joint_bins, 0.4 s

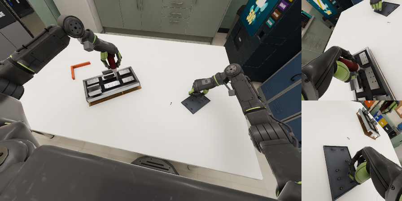R joints 50 24 -37 60 84 -88 -80, 536 -156 13, 0 9 -100, -11 99 9, 0, tips 18 40 106, 19 53 107, 6 45 63, -10 43 56, -22 42 51. L joints 68 61 -56 93 89 -72 -19, 523 302 176, -2 5 -100, -70 71 5, 27, tips 15 -23 124, 24 -65 125, 6 -66 125, -10 -42 57, -22 -42 51. Torso joints 363. Base. Head 12 56. Camera 92 15 560, 55 12 -83, 21 -98 0

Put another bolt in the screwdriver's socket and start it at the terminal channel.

126 127 138 129 141 124 146 0 128 128 128 128 128 128 128 128 128 128 128 128 128 128 128 129 128 129 128 129 127 129 32 128 128 128 128 128 128 128 128 128 128 128 128 128 128 128 128 128 128 128 128 128
